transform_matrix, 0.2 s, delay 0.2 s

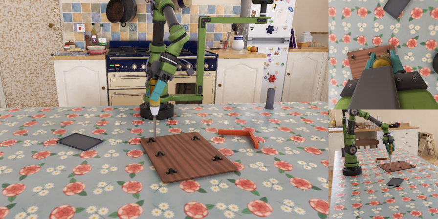R 349 -38 191, 13 -42 -90, -97 -22 -4, 41. Camera 1259 -83 433, -95 9 -31, 9 100 1
matrix: 0.181 -0.975 0.130 0.349 -0.878 -0.220 -0.425 -0.038 0.443 -0.038 -0.896 0.191; gripper: 0.041

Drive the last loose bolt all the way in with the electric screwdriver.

matrix: 0.181 -0.975 0.131 0.341 -0.878 -0.220 -0.425 -0.036 0.443 -0.038 -0.896 0.187; gripper: 0.001
